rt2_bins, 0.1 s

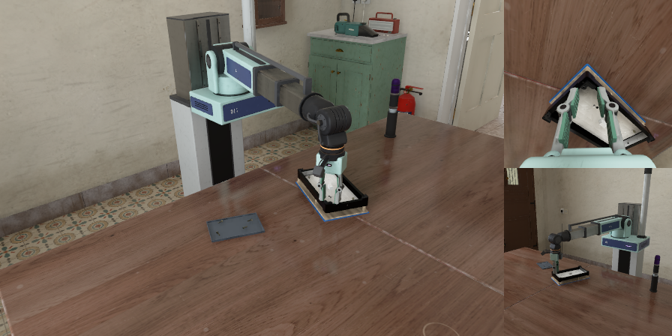R 723 -147 61, 0 0 -100, -91 -41 0, 32. Base. Camera 1399 -908 658, -72 53 -44, 61 79 -5

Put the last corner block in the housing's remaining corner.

0 128 129 128 128 128 129 171 128 128 128
